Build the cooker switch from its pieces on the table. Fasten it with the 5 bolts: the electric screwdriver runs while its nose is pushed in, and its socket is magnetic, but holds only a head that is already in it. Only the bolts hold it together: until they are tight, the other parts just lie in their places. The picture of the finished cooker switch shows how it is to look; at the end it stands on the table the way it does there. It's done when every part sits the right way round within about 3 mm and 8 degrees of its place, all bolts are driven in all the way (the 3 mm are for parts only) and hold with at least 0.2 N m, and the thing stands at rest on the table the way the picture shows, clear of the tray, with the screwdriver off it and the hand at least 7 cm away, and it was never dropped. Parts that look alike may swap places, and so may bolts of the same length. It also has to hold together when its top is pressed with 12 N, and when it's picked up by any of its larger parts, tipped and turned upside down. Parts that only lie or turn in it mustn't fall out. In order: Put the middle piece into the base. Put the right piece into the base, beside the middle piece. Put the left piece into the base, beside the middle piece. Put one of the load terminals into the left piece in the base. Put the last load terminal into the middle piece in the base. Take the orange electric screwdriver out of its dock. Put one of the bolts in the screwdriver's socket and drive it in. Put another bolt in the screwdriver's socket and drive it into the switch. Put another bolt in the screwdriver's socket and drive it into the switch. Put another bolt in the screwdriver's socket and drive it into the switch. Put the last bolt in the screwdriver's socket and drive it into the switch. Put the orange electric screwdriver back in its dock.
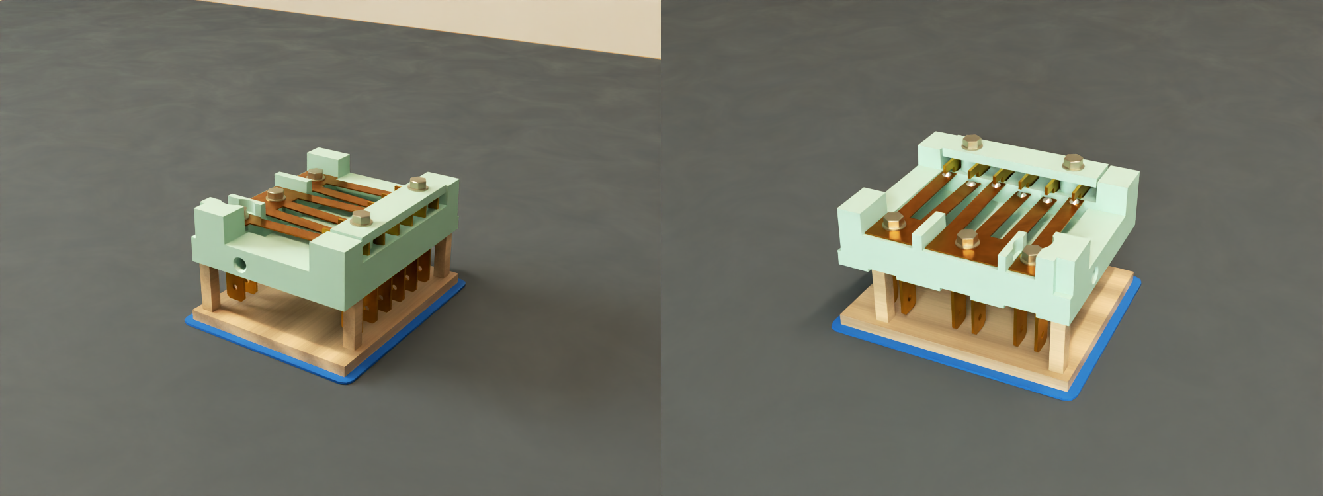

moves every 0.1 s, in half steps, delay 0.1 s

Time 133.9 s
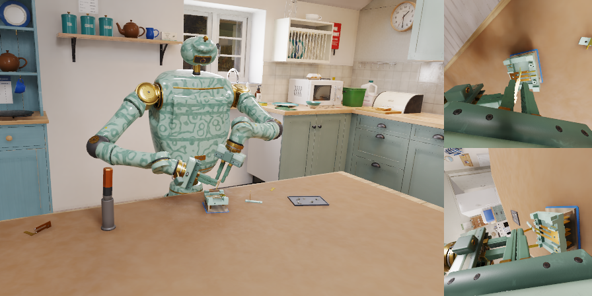C513 R500608569593534510466594494000e382583591 L503609577465594494591532472013e559567642

hold
L501498503500500500487
hold
L500500500
hold
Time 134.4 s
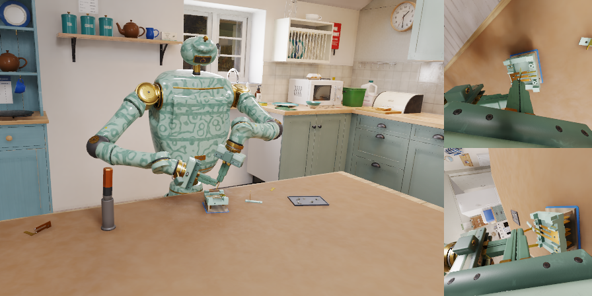C513 R500608569593534510466594494000e382583591 L503609577465594495591532472000e559567642

hold
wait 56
R499498502500500500514
R499498502500500500512
hold
hold
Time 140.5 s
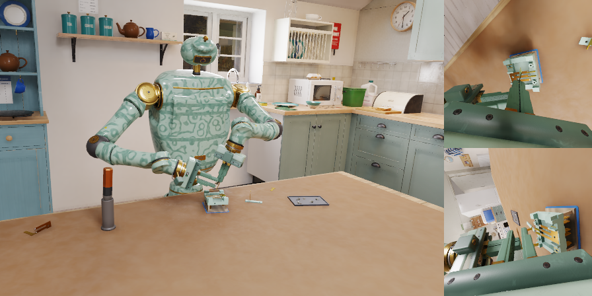C513 R500608569593534510466594494012e382582591 L503609577465594495591532472000e559567642

hold
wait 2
R493496501
R485492500
R468486497
R451482497497498501500 L502498501497506497500
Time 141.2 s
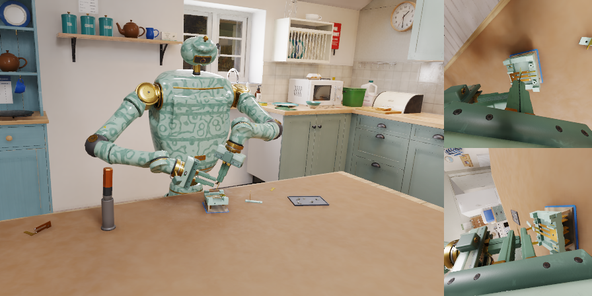C513 R496606569593534510466594494012e379581592 L503609577465594495591532472000e559567642

R433482493489494504500 L502494496493522491500
R420484489480492507500 L500488489490542483500
R406494490467486512500 L501484483486562477500
R399502492456480516500 L504482480486576472500
R397502491450474520500 L506484481488582471500
